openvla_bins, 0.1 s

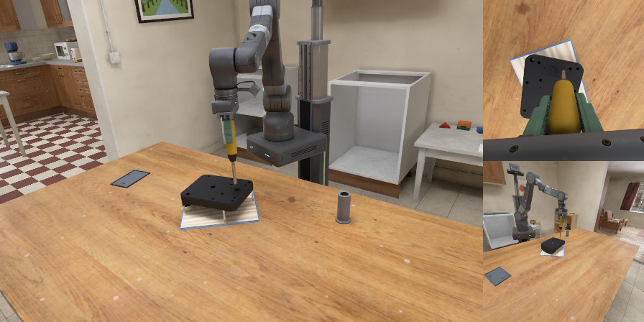R -34 -74 1038, 7 91 40, -15 40 -90, 33. Base. Camera 630, -8 -91 -40

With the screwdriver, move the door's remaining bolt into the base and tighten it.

124 128 129 128 128 128 54 128 128 128
